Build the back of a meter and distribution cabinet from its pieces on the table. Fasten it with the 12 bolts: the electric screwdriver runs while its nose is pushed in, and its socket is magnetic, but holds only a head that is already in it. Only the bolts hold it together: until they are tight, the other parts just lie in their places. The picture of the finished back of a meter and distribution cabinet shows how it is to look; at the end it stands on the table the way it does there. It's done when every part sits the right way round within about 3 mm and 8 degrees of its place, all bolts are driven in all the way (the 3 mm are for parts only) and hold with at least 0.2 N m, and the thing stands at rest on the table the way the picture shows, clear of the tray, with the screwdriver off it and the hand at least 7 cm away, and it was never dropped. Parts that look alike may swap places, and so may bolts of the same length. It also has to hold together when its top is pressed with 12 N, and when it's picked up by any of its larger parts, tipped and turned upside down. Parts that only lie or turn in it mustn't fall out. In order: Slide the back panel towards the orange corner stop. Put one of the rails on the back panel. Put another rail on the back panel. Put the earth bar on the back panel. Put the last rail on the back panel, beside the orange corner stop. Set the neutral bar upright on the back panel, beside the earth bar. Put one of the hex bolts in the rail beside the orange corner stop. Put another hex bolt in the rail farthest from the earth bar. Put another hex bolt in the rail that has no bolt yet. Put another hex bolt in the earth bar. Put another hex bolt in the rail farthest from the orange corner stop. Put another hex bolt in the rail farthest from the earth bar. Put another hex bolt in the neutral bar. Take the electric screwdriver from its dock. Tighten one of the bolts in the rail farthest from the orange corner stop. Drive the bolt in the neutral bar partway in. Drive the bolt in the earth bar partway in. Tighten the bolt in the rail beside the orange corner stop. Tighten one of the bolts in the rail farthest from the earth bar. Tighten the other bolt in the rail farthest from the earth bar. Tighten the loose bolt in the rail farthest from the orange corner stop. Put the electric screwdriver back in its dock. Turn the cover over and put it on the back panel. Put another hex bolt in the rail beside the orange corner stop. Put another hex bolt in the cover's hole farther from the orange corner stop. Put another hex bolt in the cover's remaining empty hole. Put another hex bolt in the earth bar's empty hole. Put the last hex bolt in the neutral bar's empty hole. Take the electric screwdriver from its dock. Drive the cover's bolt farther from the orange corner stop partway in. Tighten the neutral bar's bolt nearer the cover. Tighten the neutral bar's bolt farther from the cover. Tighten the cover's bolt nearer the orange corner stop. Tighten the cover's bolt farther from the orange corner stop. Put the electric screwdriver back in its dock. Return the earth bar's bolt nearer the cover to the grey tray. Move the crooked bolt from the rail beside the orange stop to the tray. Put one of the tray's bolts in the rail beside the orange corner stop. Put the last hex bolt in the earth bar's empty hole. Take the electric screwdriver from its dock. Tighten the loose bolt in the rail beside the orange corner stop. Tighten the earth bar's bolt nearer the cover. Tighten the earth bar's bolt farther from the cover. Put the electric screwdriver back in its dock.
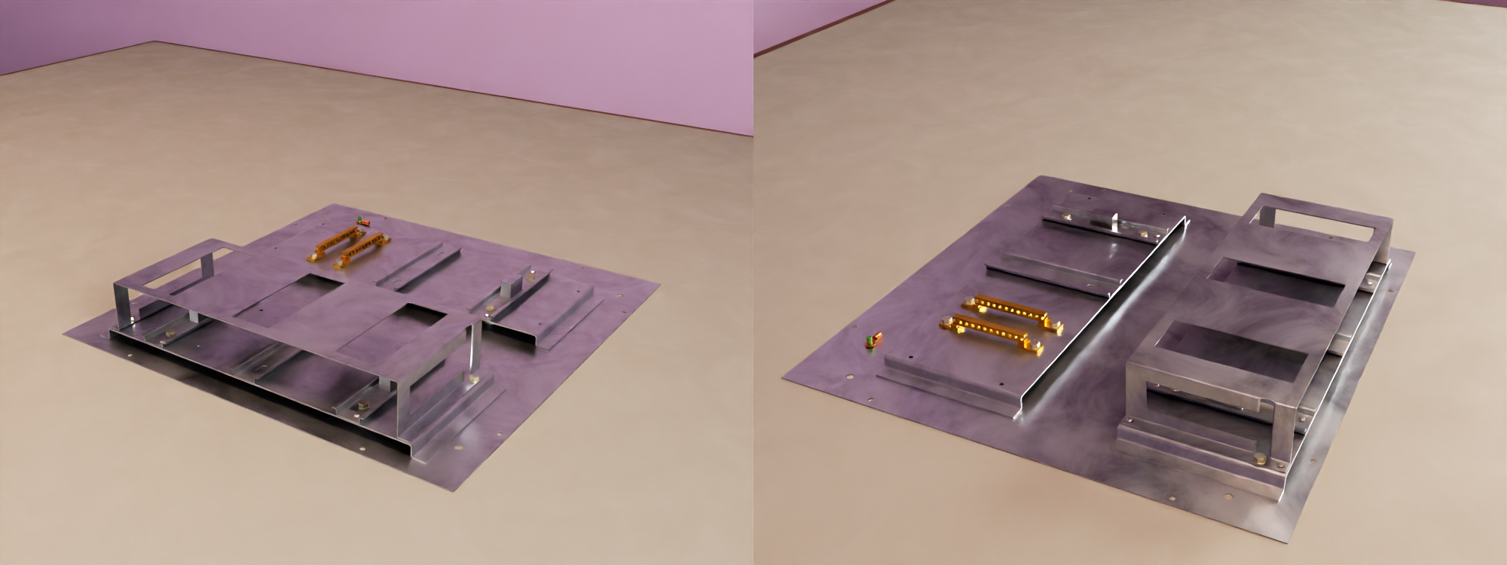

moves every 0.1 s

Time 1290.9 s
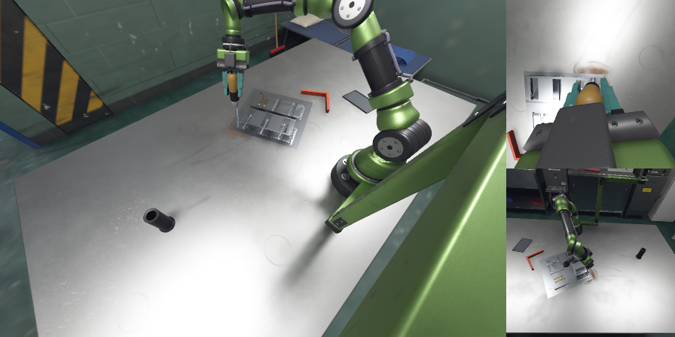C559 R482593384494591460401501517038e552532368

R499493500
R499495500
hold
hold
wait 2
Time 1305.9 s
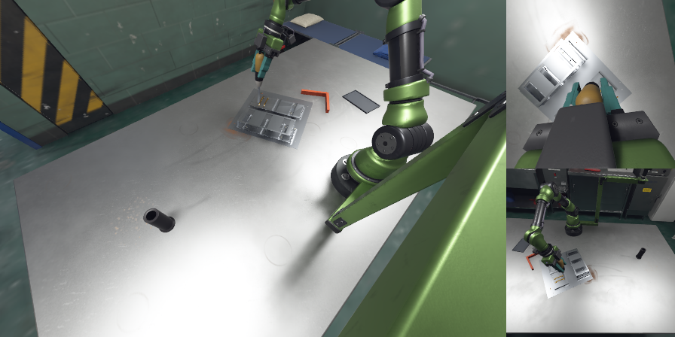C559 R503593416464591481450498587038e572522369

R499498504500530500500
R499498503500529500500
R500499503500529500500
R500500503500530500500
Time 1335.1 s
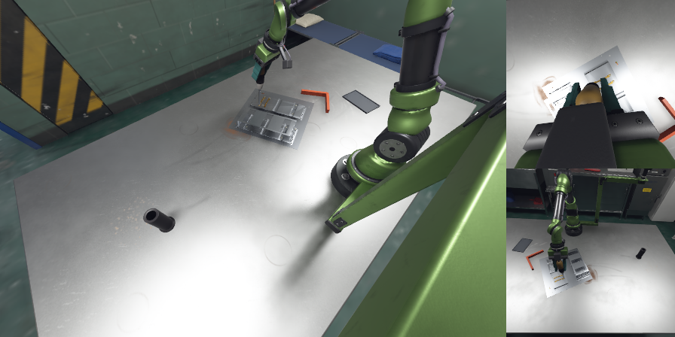C559 R505596420470591528566499575037e565511348

hold
hold
hold
hold
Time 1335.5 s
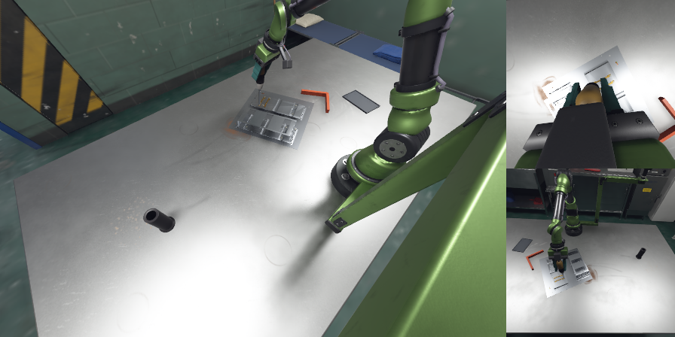C559 R505596420470591528566499575037e565511348

hold
hold
hold
hold
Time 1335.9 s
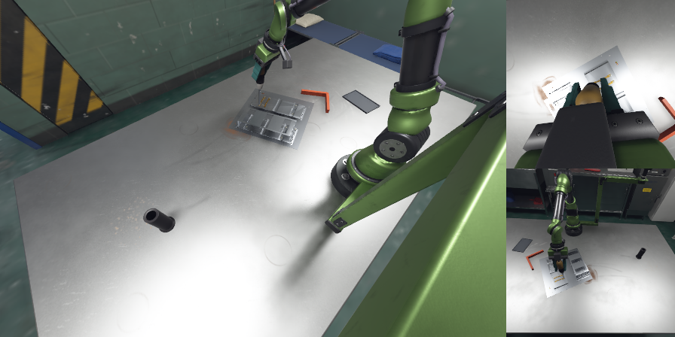C559 R505596420470591528566499575037e565511348

hold
hold
hold
R500499500
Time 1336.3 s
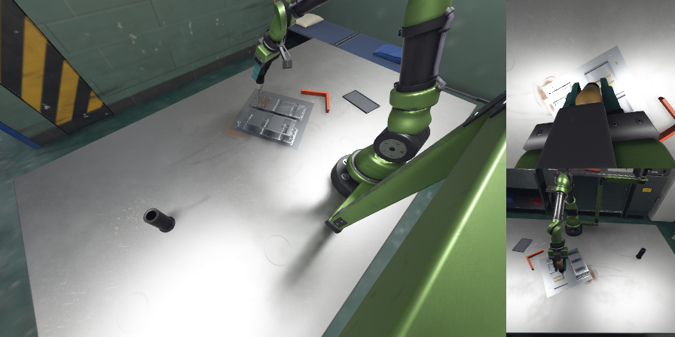C559 R505596420470591528566499575037e565511348

R499498500
R498498501
hold
hold
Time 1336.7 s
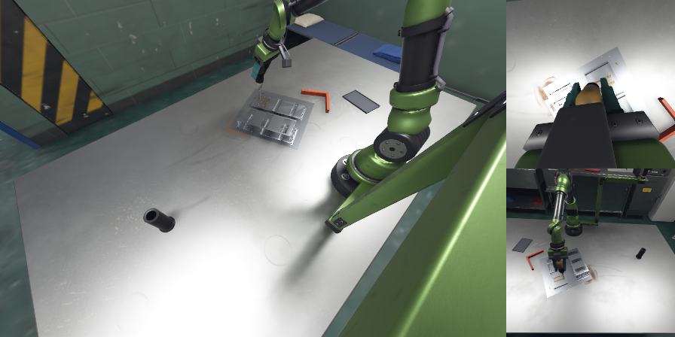C559 R504595420470591528566499575037e565511348

R499502500
hold
hold
hold
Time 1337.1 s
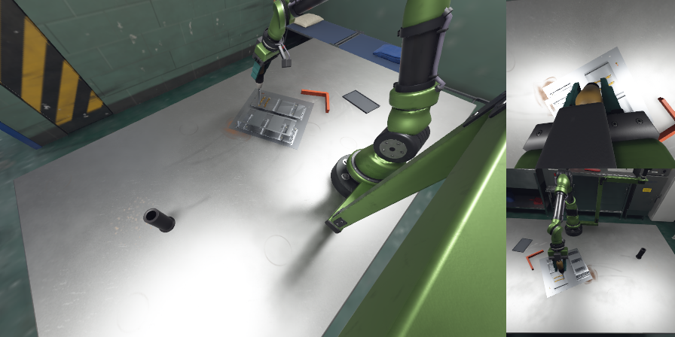C559 R504596420471591528566498575037e564511348

hold
hold
hold
hold
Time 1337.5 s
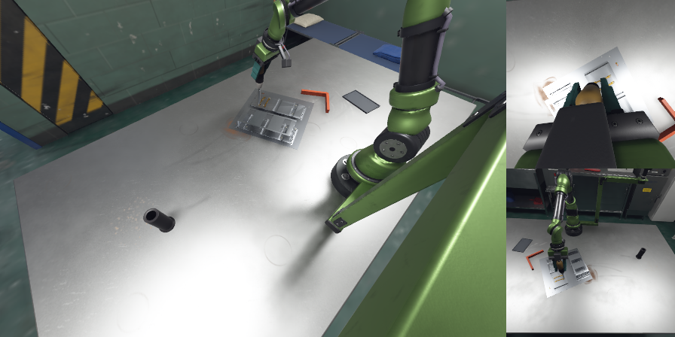C559 R504596420471591528566498575037e564511348

hold
hold
R500500500
R500499500
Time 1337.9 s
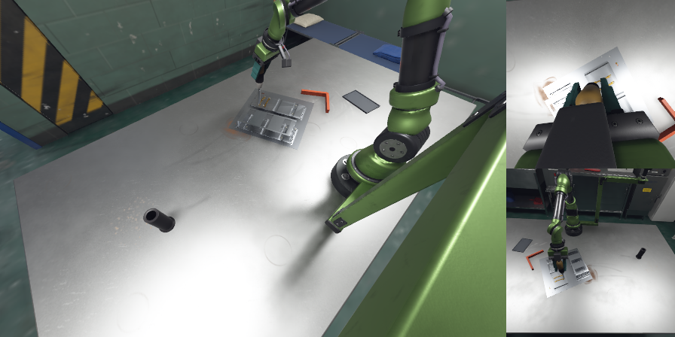C559 R504595420470591528566499575037e564511348

R500499500
hold
hold
R500500500
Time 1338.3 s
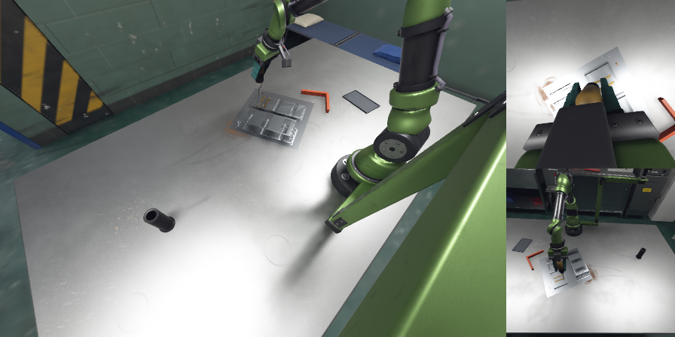C559 R504595420470591528566499575037e565511348

hold
hold
hold
hold
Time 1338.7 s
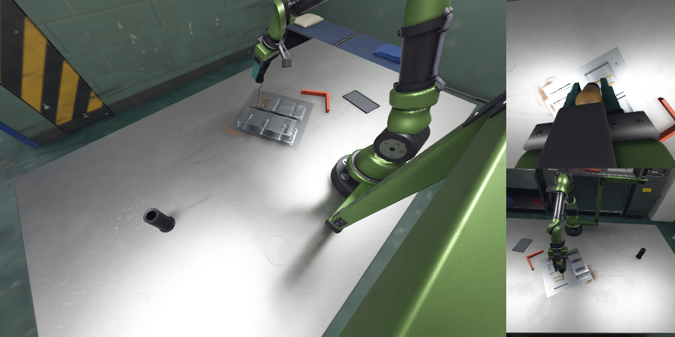C559 R504595420470591528566499575037e565511348

hold
hold
hold
hold
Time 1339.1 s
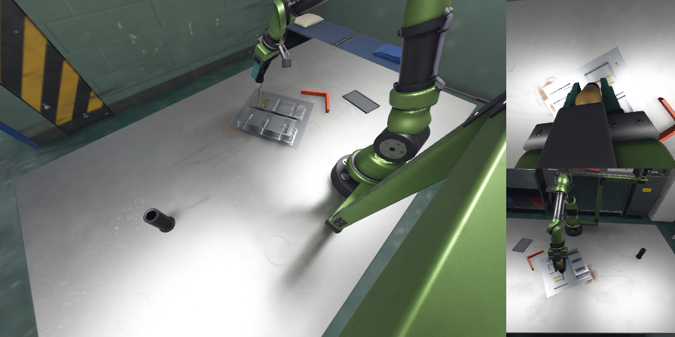C559 R504595420470591528566499575037e565511348

R500499500
hold
hold
hold
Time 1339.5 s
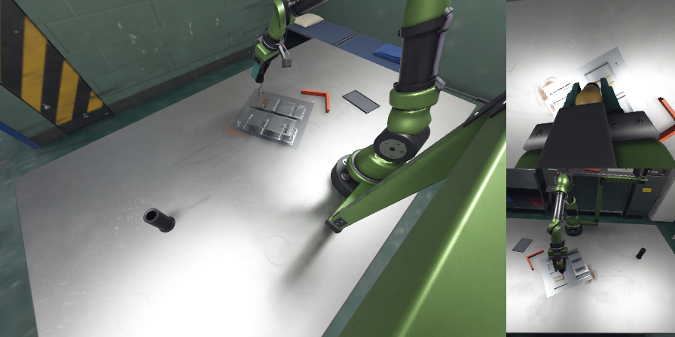C559 R504595420470591528566499575037e565511348

hold
hold
hold
hold
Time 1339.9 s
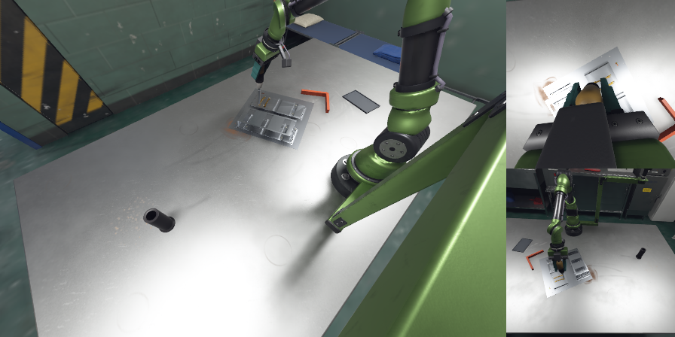C559 R504595420470591528566499575037e565511348

hold
hold
hold
hold
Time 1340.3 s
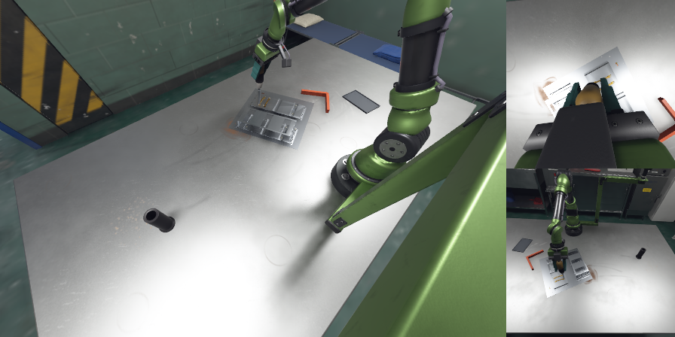C559 R504595420470591528566499575037e565511348

hold
hold
R500498500
hold
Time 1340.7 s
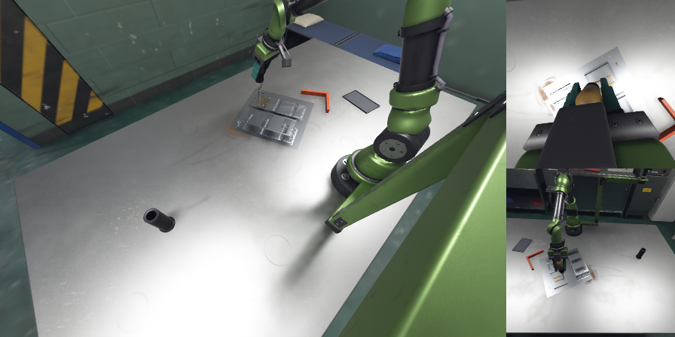C559 R504595420470591528566499575037e565511348

R500499501
hold
R500500500
hold
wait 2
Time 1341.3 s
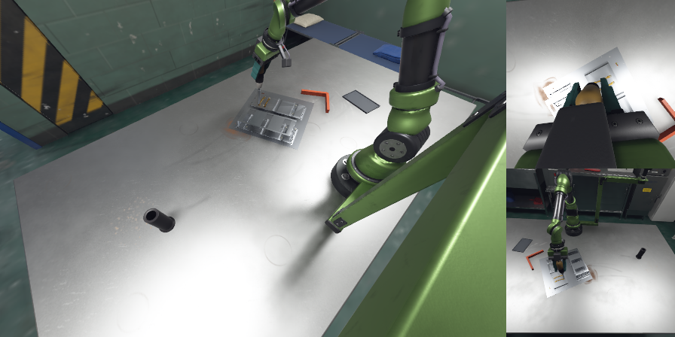C559 R504595420470591528566499575037e564511348

hold
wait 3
R501501500
R501502500
R501502499
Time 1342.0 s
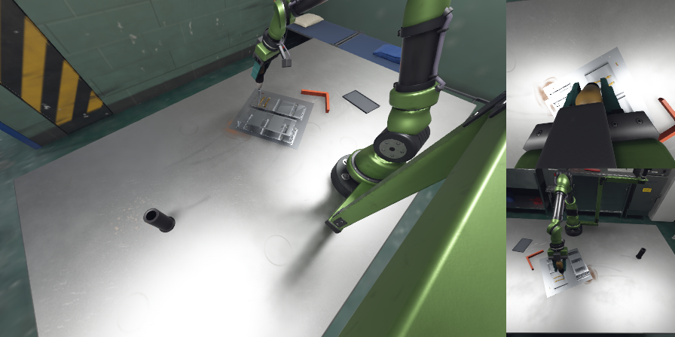C559 R504595420470591528566499575037e565511348

hold
hold
R500502500500500499500
hold
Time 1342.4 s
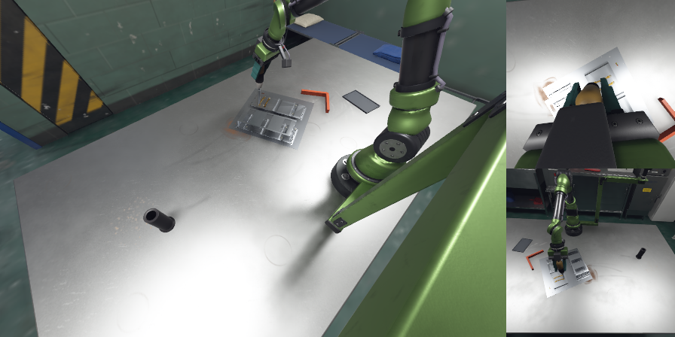C559 R504595420470591528566498575037e565511348

R501502500
hold
hold
hold
R501501500
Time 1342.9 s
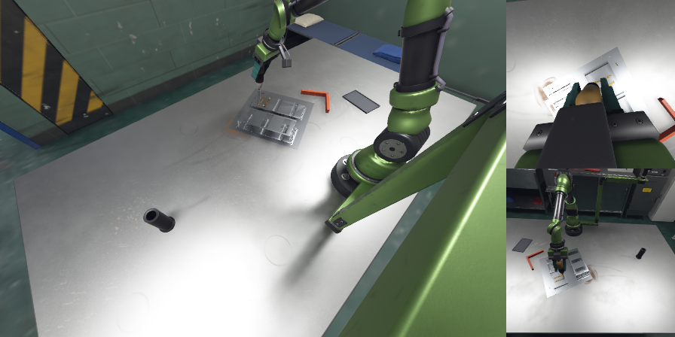C559 R504595420470591528566499575037e565511348

R501500500
R501499500
hold
hold
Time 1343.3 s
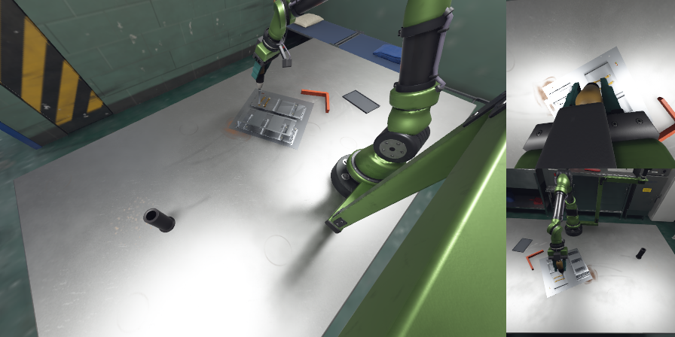C559 R504595420471591528566498575037e565511348

hold
R500499500
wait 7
R499500500
R498501499
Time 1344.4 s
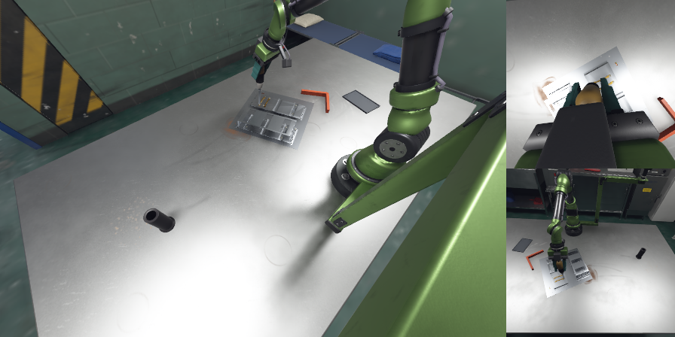C559 R504595420471591528566498575037e565511348

hold
hold
hold
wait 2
R499501500
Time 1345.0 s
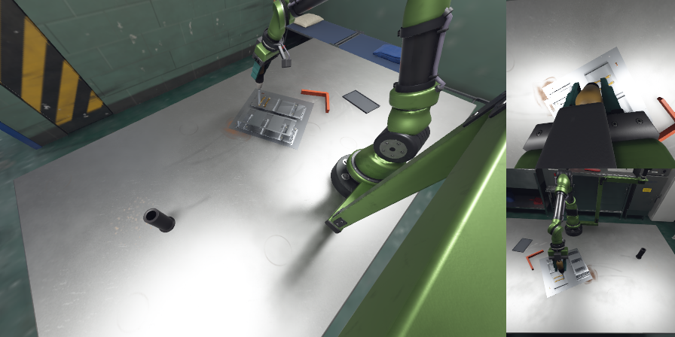C559 R504595420471591528566498575037e564511348

hold
hold
hold
R500499499
R500498499
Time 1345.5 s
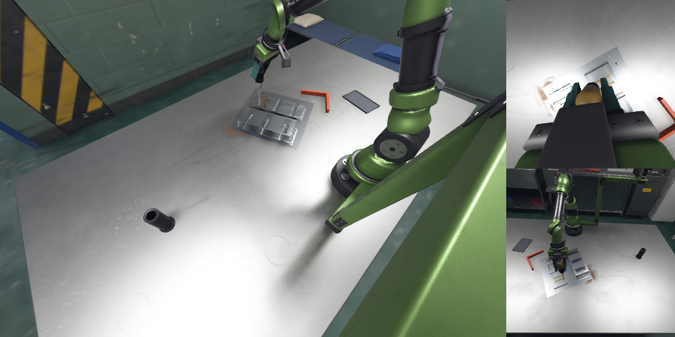C559 R504595420471591528566498575037e564511348

hold
R499499501
hold
R500500500
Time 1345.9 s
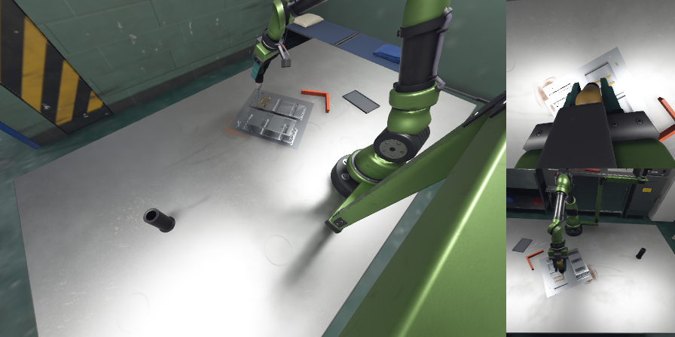C559 R504595420471591528566498575037e564511348

hold
hold
hold
hold
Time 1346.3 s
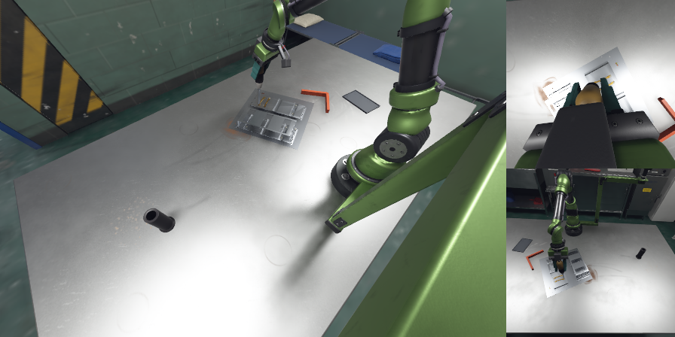C559 R504595420471591528566498575037e564511348

hold
hold
R500499500
hold
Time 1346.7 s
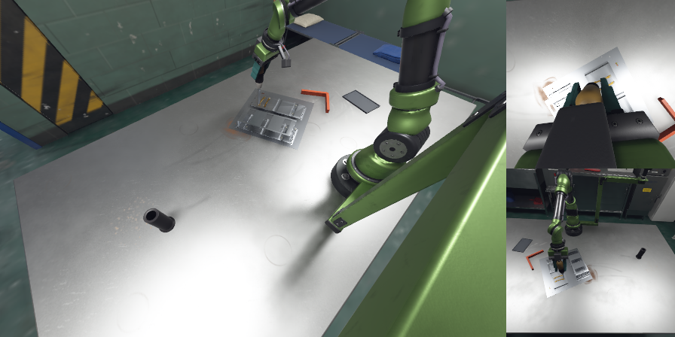C559 R504595420471591528566498575037e564511348

R501498500
hold
R500499500
hold
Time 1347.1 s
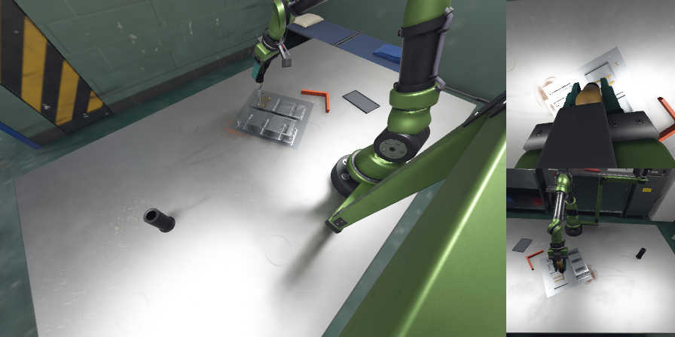C559 R504595420471591528566498575037e564511348

R500500500
hold
hold
hold
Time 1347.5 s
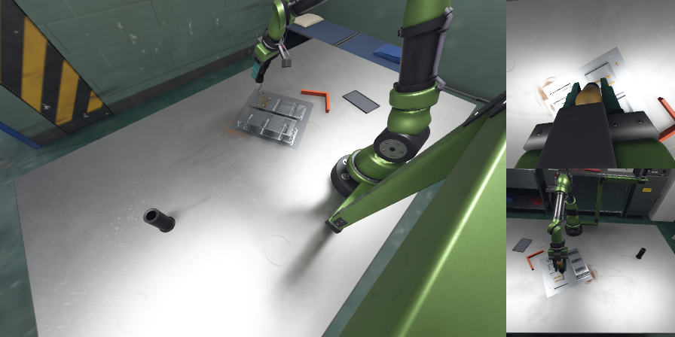C559 R504595420471591528566498575037e564511348

hold
hold
hold
hold
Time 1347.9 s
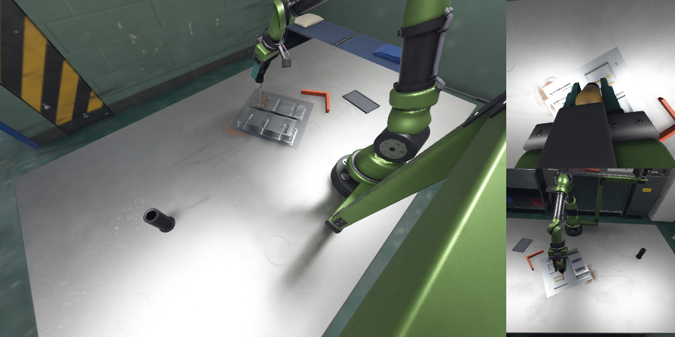C559 R504595420471591528566498575037e564511348

R500500500
R500501500
hold
hold
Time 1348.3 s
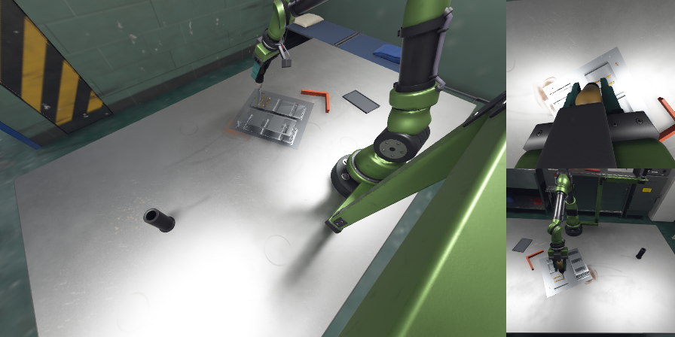C559 R504595420471591528566498575037e564511348

hold
hold
hold
hold
hold
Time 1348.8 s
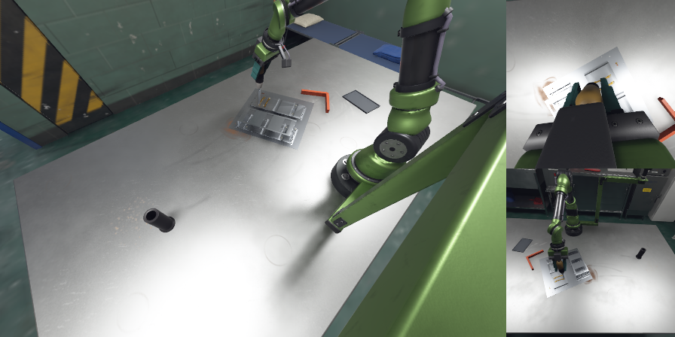C559 R504595420471591528566498575037e564511348

R500500500
R500499500
R500498500
hold
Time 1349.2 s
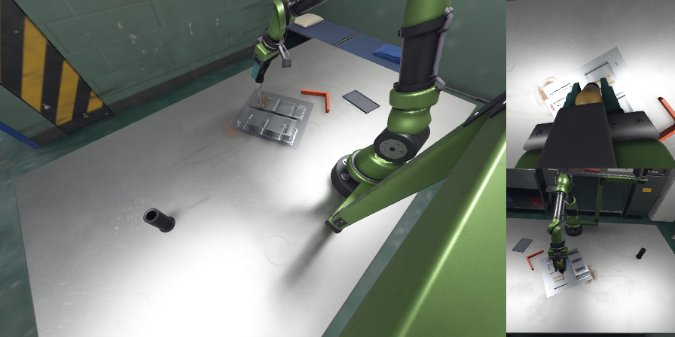C559 R504595420471591528566498575037e564511348

R499499501
R499500500
hold
R500500500
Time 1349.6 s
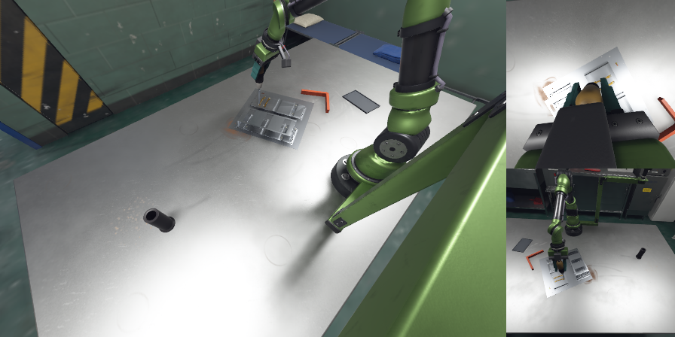C559 R504595420471591528566498575037e564511348

hold
hold
hold
hold
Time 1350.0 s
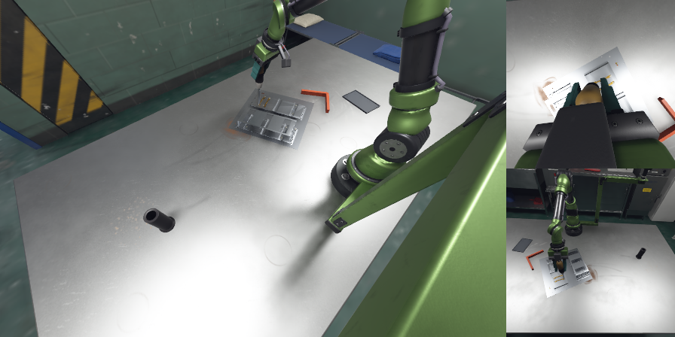C559 R504595420471591528566498575037e564511348

hold
hold
hold
hold
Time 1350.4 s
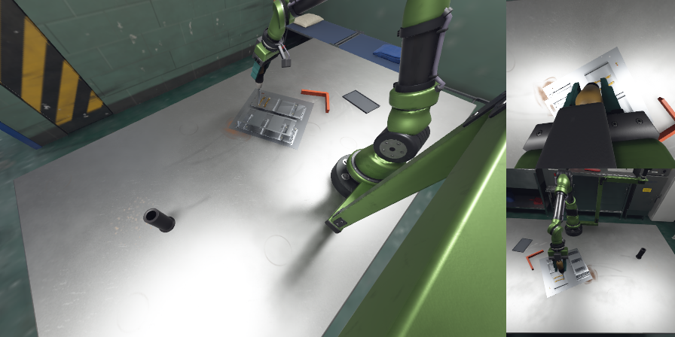C559 R504595420471591528566498575037e564511348

hold
hold
hold
hold
hold
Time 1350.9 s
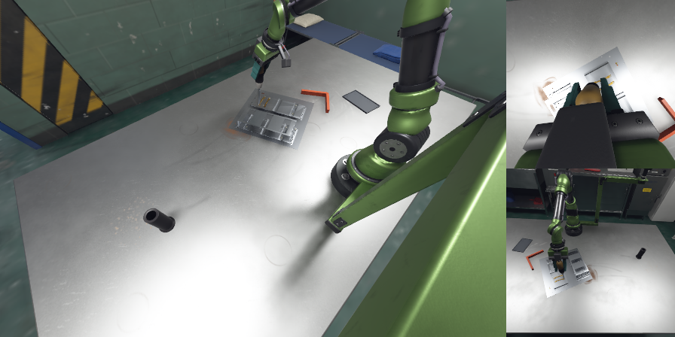C559 R504595420471591528566498575037e564511348

hold
hold
hold
hold
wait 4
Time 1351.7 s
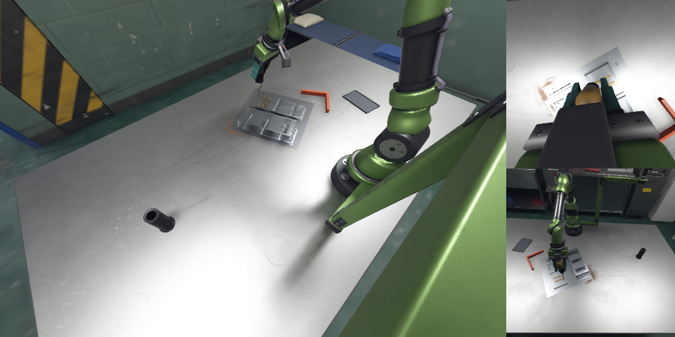C559 R504595420471591528566498575037e564511348

hold
hold
hold
hold
hold
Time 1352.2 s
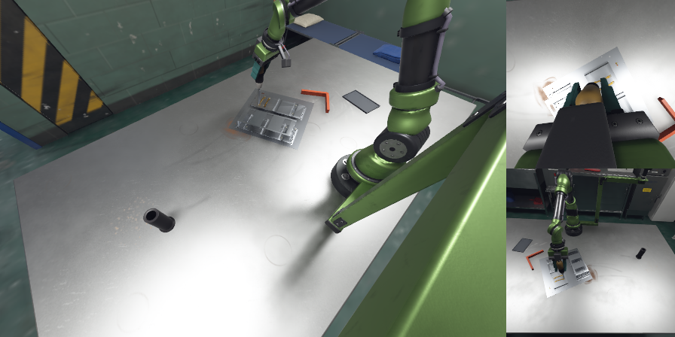C559 R504595420471591528566498575037e564511348

hold
hold
hold
hold
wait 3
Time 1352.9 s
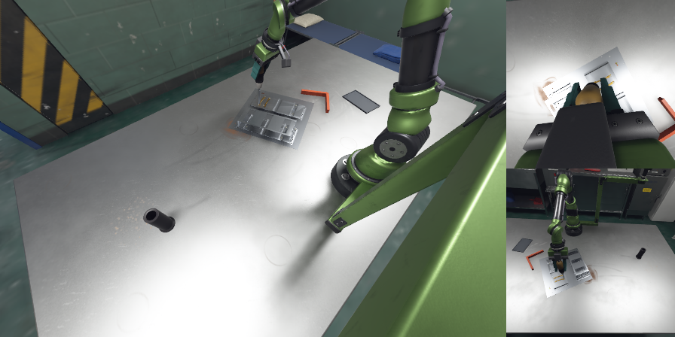C559 R504595420471591528566498575037e564511348

hold
hold
hold
hold
hold
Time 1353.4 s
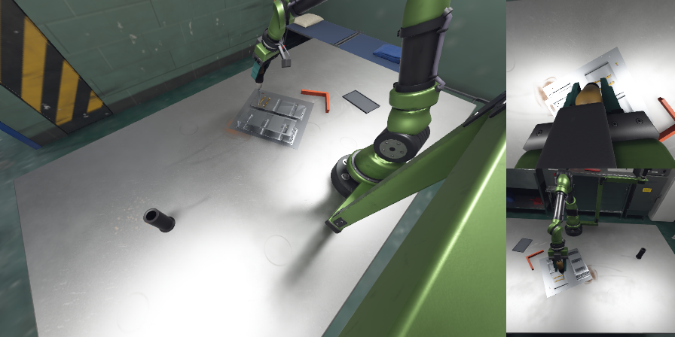C559 R504595420471591528566498575037e564511348

hold
hold
hold
hold
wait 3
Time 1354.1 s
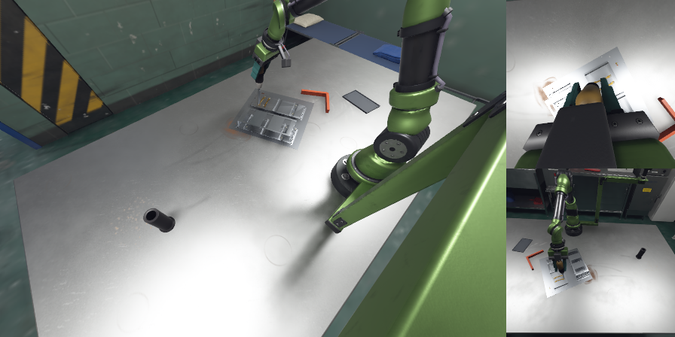C559 R504595420471591528566498575037e564511348

hold
hold
hold
hold
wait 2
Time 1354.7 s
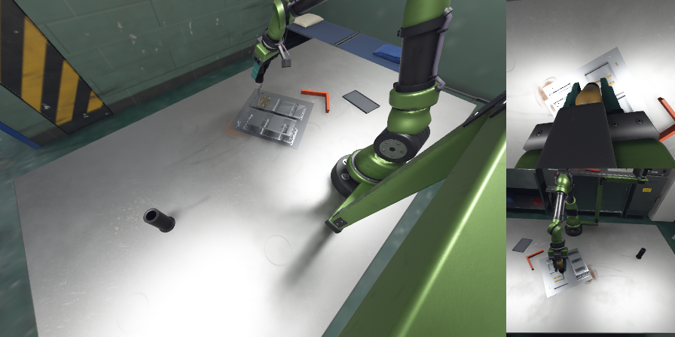C559 R504595420471591528566498575037e564511348

hold
hold
hold
hold
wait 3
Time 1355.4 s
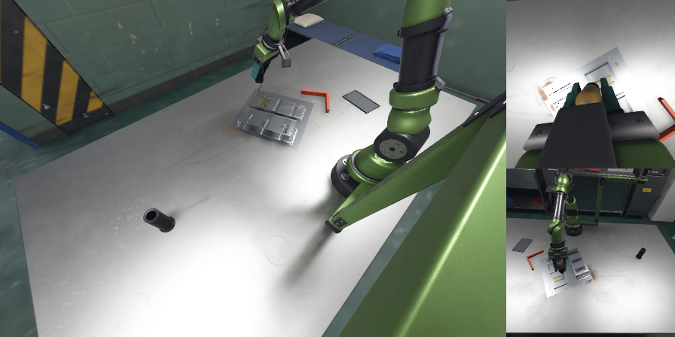C559 R504595420471591528566498575037e564511348

hold
hold
hold
hold
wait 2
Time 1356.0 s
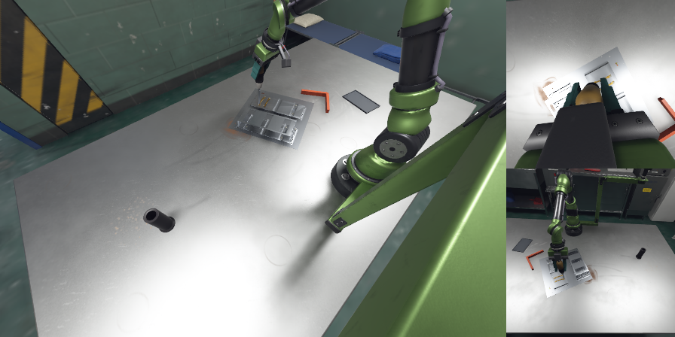C559 R504595420471591528566498575037e564511348

hold
hold
hold
hold
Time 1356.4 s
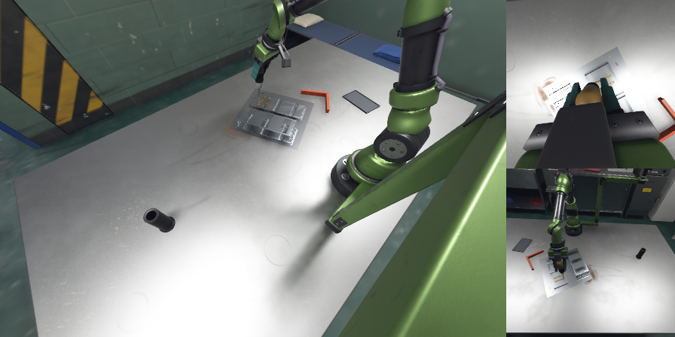C559 R504595420471591528566498575037e564511348

hold
hold
hold
hold
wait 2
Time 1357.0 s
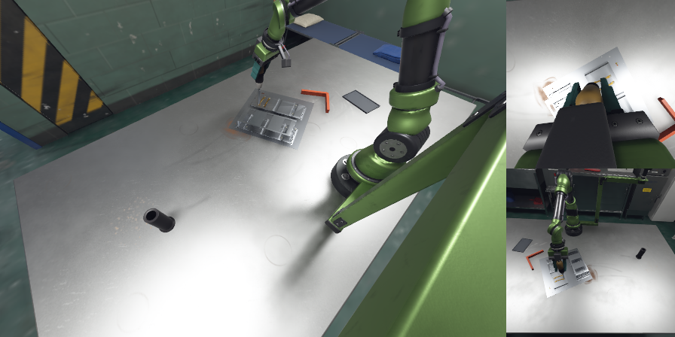C559 R504595420471591528566498575037e564511348

hold
hold
hold
hold
hold
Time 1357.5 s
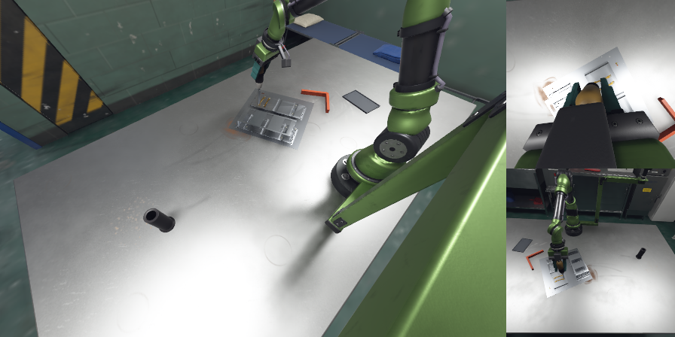C559 R504595420471591528566498575037e564511348

hold
hold
hold
hold
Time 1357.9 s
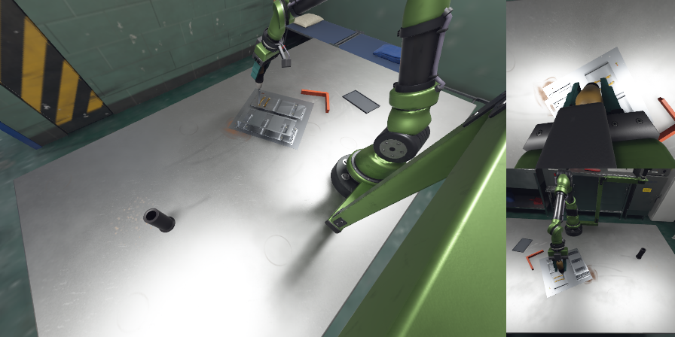C559 R504595420471591528566498575037e564511348

hold
hold
hold
hold
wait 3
